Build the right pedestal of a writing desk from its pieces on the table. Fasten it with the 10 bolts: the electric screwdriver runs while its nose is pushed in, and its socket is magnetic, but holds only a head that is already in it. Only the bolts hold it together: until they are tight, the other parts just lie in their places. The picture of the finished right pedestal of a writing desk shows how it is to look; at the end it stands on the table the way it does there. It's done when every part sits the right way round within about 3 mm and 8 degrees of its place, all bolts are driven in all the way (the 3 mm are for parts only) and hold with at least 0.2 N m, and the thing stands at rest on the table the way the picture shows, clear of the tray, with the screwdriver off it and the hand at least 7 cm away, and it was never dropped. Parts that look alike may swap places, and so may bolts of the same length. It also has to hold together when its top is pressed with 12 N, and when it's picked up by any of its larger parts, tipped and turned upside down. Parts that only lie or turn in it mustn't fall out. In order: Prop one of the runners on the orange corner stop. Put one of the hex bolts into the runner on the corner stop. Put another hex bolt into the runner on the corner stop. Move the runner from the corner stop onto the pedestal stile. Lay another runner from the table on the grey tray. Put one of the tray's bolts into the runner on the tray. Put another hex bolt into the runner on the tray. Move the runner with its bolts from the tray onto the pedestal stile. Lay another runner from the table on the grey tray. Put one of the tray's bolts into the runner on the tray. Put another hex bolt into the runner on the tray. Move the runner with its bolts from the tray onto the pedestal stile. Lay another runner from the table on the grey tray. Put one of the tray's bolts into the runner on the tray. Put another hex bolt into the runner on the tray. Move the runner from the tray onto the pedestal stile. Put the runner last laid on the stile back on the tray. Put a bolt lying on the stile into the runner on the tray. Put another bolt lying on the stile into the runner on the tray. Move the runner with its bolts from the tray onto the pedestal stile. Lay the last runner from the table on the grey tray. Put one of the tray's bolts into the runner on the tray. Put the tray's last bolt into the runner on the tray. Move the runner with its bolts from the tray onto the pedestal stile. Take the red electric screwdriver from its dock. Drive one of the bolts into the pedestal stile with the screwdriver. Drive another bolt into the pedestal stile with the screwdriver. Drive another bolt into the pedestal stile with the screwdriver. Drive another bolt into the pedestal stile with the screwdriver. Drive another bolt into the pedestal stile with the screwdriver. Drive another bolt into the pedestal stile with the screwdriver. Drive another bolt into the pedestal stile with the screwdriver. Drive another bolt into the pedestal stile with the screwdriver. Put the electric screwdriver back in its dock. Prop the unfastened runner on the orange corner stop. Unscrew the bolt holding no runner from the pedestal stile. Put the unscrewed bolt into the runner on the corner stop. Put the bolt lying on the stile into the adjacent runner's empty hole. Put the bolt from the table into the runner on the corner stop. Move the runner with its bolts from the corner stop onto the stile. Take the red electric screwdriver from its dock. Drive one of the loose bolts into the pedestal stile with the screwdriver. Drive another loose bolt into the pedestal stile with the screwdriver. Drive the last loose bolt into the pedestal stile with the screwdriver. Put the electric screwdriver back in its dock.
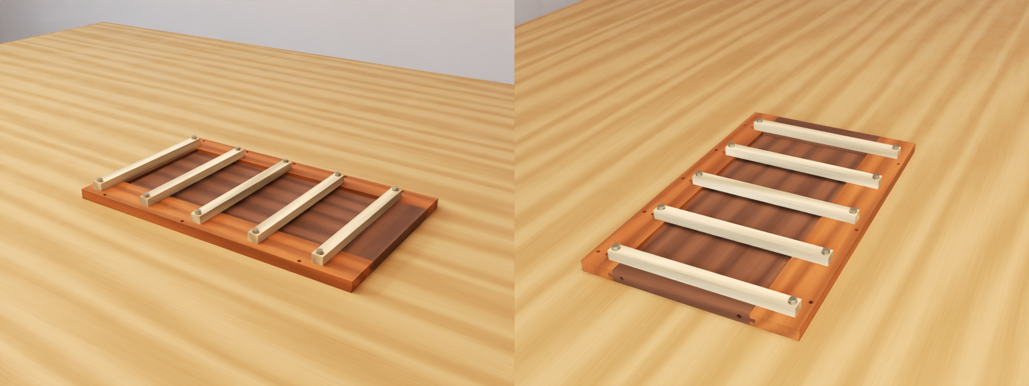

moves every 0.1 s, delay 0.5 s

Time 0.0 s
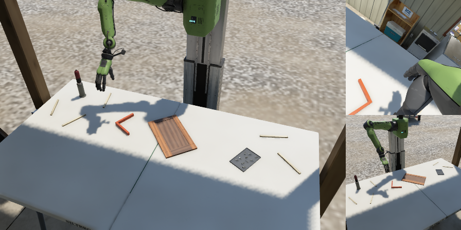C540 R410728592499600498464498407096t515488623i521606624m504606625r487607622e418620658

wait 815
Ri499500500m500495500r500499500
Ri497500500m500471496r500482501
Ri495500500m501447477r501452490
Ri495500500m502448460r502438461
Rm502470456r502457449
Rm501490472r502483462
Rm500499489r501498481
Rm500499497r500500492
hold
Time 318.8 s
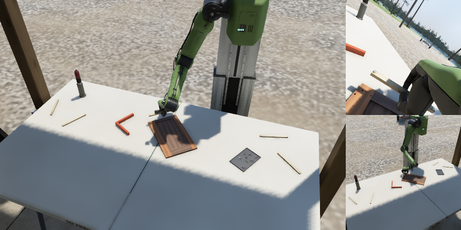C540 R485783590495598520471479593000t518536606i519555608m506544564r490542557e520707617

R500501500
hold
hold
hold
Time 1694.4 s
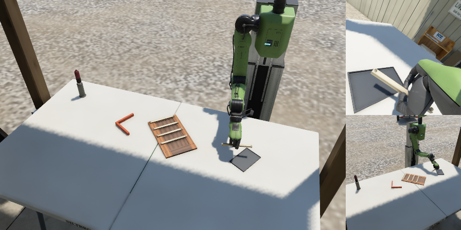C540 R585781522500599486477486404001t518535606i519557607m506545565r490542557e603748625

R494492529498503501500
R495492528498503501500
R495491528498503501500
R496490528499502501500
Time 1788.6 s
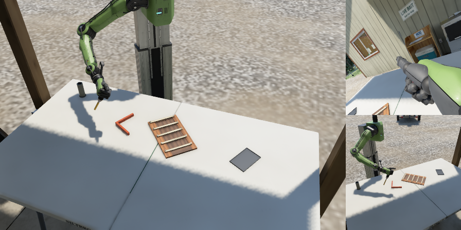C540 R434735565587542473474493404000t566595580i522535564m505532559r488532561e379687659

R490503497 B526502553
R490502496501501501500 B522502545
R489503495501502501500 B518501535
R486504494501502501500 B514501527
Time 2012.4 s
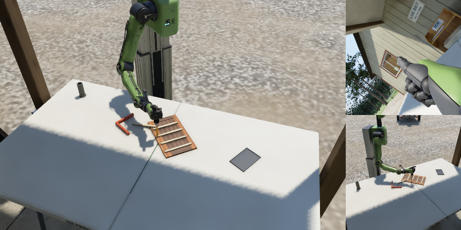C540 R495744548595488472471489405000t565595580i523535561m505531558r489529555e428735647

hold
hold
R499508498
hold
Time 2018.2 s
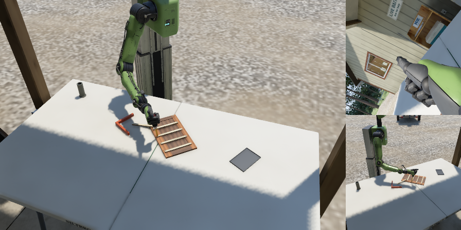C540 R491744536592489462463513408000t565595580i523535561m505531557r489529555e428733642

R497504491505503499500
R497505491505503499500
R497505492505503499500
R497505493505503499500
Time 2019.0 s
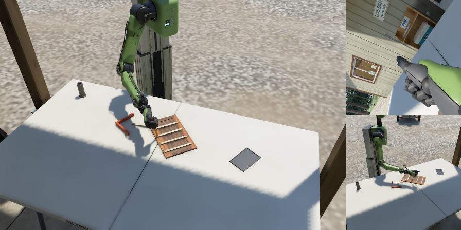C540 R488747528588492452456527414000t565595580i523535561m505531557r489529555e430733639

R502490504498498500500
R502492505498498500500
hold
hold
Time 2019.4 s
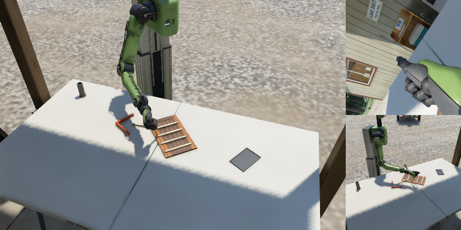C540 R487748526586494449453531417000t565595580i523535561m505531557r489529555e430732638

hold
hold
hold
hold
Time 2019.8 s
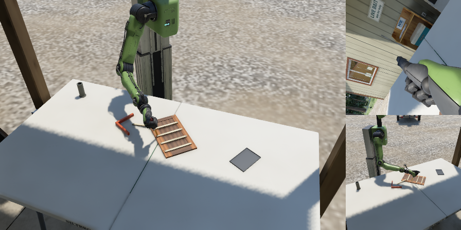C540 R487745527587493451455529416000t565595580i523535561m505531557r489529555e429732638

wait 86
R500499502
R501498506499498501500
R503496512496496501500
R506493520493494502500
R508490528491492503500
R508489535489490503500
R508489539487489503500
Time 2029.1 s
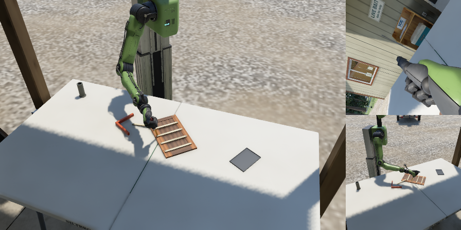C540 R487745527587493451455529416000t565595580i523535561m505531557r489529555e428732639

R507490541486489503500
R506491541487489503500
R504493537488491502500
R502495530490493502500
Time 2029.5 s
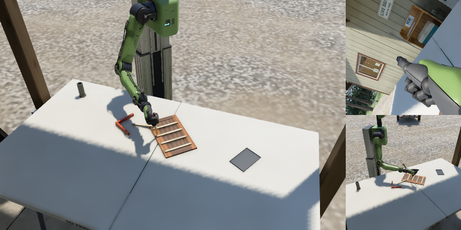C540 R490742537592490461463518409000t565595580i523535561m505531557r489529555e424733644

R500502518
R499509507498500500500
R499508501
hold
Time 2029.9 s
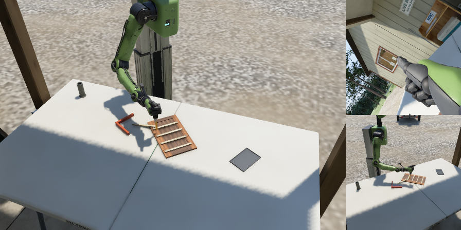C540 R494738555597488478477498403000t565595580i523535561m505531557r489529555e418733652

hold
hold
R500499501500500501500
hold
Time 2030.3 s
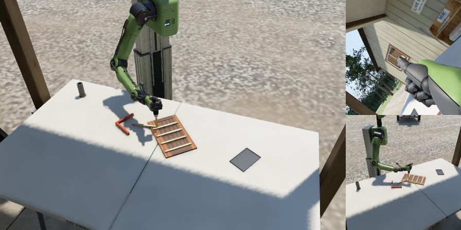C540 R494740561598487482481490402000t565595580i523535561m505531557r489529555e418734655

hold
hold
hold
hold
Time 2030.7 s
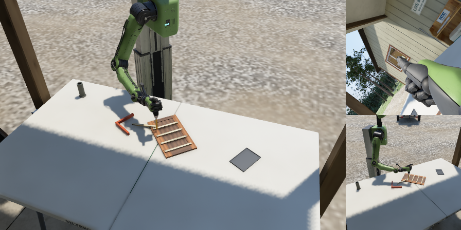C540 R494740561598487482481490402000t565595580i523535561m505531557r489529555e418733655

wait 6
R499502501
R499506502500500500500
R499509501500501500500
R500509500500501500500
R500506500
hold
hold
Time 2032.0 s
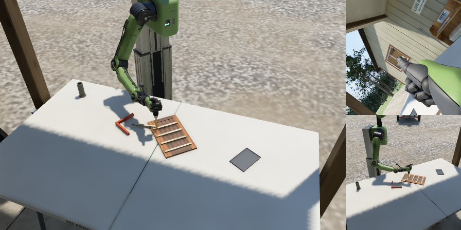C540 R494741561597487482480490402000t565595580i523535561m505531557r489529555e419734655

hold
hold
hold
hold
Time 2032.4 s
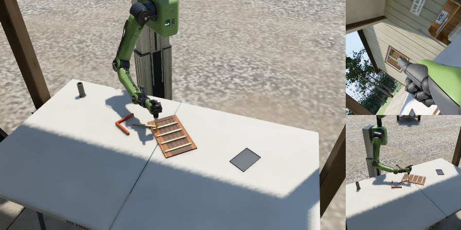C540 R494744561597486481479490403000t565595580i523535561m505531557r489529555e420735656

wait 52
R500500501
hold
R499500502
hold
R500499502
R500499502
hold
hold
hold
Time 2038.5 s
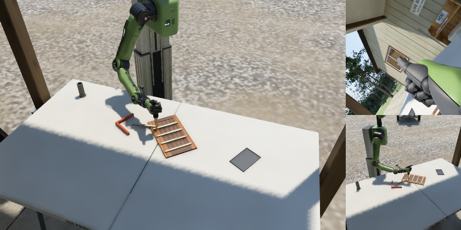C540 R493744562597487481479490403000t565595580i523535561m505531557r489529555e420735656

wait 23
R500500501
hold
hold
R500499501
hold
hold
hold
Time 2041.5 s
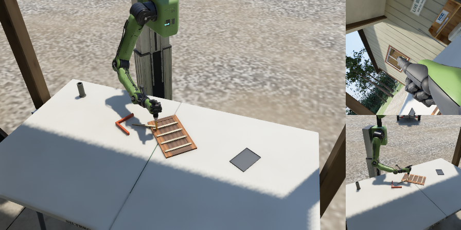C540 R493745562597487481480490403000t565595580i523535561m505531557r489529555e420735656

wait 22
R500499501
R500499502501500501500
hold
R499500501
hold
hold
hold
hold
hold
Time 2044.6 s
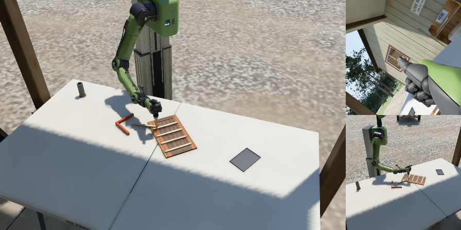C540 R493744563597487481480490402000t565595580i523535561m505531557r489529555e419734657

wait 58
R500499501
hold
hold
R500500501
hold
hold
hold
hold
hold
hold
hold
hold
hold
hold
hold
hold
hold
hold
hold
hold
hold
hold
hold
hold
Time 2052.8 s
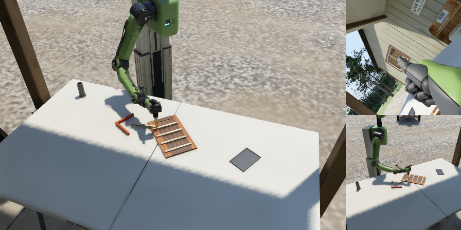C540 R493744563597487482480490402000t565595580i523535561m505531557r489529555e419734657

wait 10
R500499501
hold
R500499502
R500500502501500501500
hold
hold
hold
hold
hold
hold
hold
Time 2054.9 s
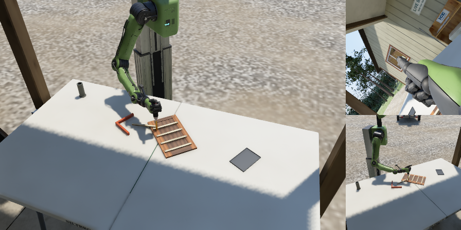C540 R493744563597487482481490402000t565595580i523535561m505531557r489530555e419734657

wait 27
R500500501
hold
hold
hold
hold
hold
hold
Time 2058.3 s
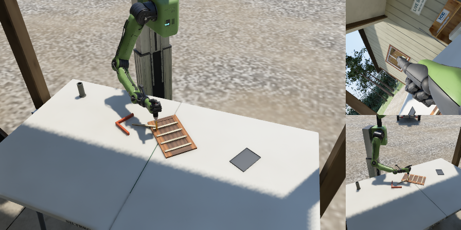C540 R493744564597487482481490402000t565595580i523535561m505531557r489530555e419734657

hold
hold
hold
hold
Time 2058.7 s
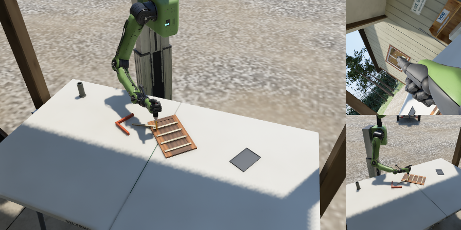C540 R493744564597487482481490402000t565595580i523535561m505531557r489530555e419734657

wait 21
R500499501
hold
R500500502
hold
hold
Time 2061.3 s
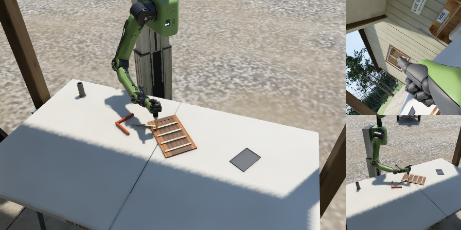C540 R493744564597487482481490402000t565595580i523535561m505531557r489530555e419734657

hold
hold
hold
R500500501501500501500
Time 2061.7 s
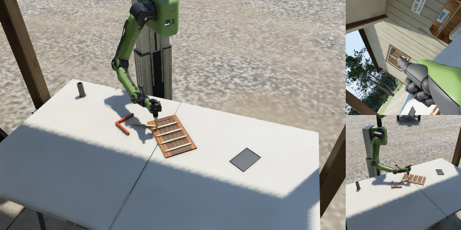C540 R493744564598487482481490402000t565595580i523535561m505531557r489530555e419734657

hold
hold
R500500500
hold
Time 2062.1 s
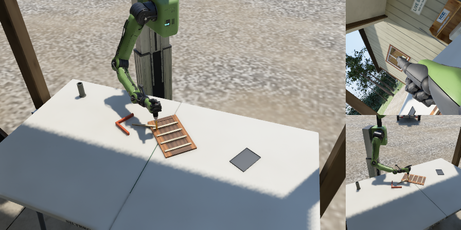C540 R493744564598487482481490402000t565595580i523535561m505531557r489530555e419734657

hold
hold
hold
hold
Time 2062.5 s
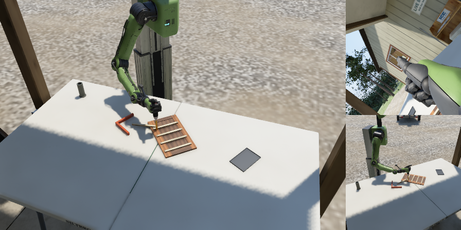C540 R493744564598487483481490402000t565595580i523535561m505531557r489530555e419734657

hold
hold
hold
hold
